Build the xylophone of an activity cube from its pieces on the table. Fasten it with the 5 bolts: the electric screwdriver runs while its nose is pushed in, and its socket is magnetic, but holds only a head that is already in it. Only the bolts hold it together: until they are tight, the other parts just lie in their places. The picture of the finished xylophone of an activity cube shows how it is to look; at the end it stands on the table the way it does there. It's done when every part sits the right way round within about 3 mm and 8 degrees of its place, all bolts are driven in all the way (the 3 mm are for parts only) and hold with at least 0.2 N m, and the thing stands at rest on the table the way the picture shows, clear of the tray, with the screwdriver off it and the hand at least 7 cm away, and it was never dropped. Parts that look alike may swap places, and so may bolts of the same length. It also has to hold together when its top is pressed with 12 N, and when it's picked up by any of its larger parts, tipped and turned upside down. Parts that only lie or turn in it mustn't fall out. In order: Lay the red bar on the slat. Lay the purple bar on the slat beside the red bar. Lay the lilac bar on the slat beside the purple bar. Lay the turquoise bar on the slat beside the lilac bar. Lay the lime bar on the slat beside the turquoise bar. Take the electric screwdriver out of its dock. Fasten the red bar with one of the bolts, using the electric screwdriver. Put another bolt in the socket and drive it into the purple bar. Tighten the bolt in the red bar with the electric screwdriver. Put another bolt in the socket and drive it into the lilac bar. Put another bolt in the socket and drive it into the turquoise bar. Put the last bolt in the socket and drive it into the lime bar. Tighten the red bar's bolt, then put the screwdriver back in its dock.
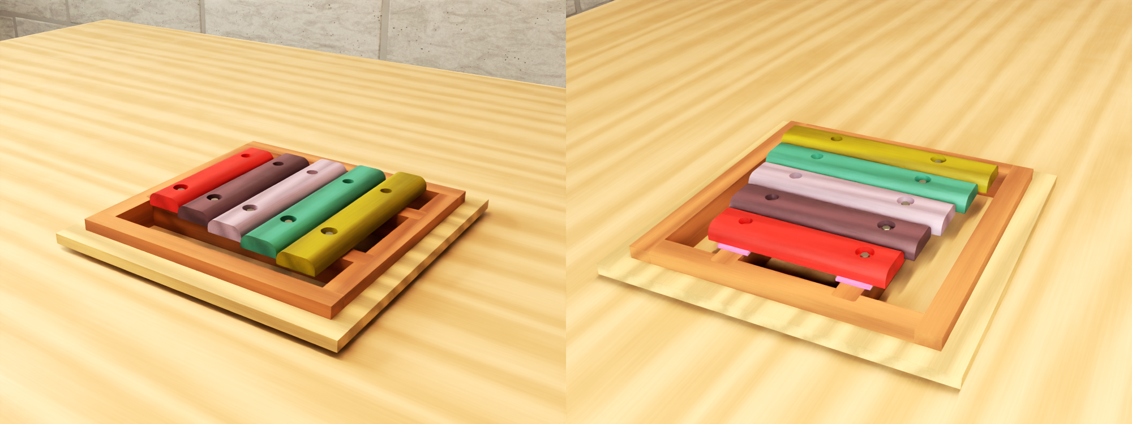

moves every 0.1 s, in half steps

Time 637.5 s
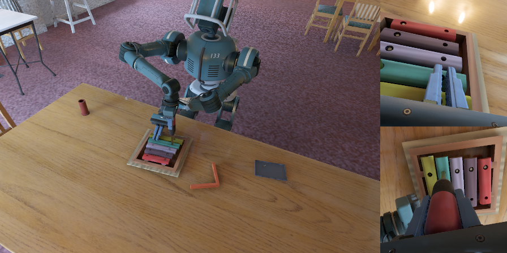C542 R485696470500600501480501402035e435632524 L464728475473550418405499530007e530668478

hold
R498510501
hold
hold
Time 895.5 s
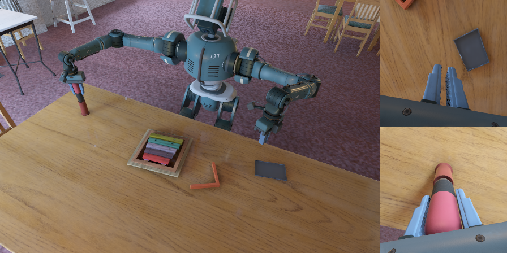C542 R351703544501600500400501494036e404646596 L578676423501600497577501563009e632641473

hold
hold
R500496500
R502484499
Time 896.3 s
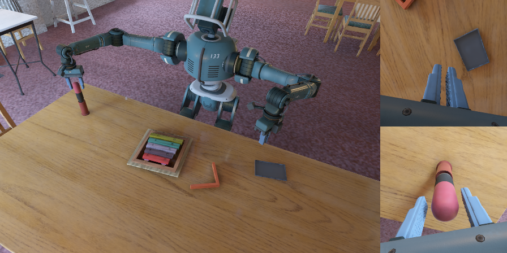C542 R351694543501600500400501494052e404644596 L578676423500600497577501563009e632641473

R503424501
R501438502
R500454500
R500470500
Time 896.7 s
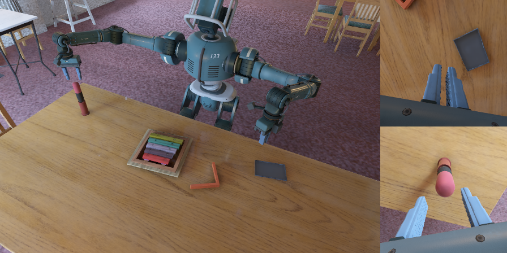C542 R352678544500600500400500494052e405640594 L578676423500600497577501563009e632641473

R500480500e502486495
R498490501
R497496499
hold
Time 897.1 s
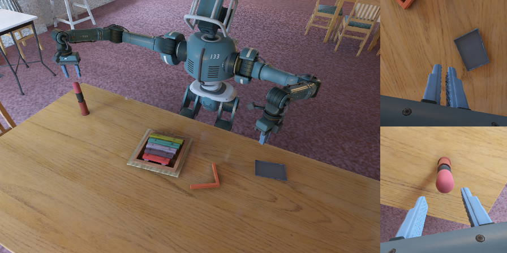C542 R351675544500600500400500494052e405638593 L578676423500600497577501563009e632642473

hold
hold
hold
hold
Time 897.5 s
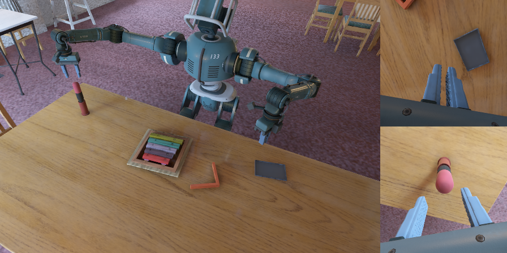C542 R351675543501600500400501494052e405638593 L578676423500600497577501563009e632641473

hold
hold
hold
hold
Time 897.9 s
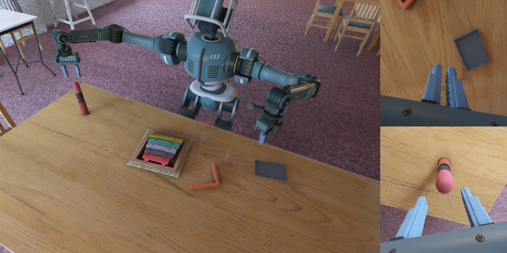C542 R351675543500600500400501494052e405638593 L578676423500600497577501563009e632641473

done
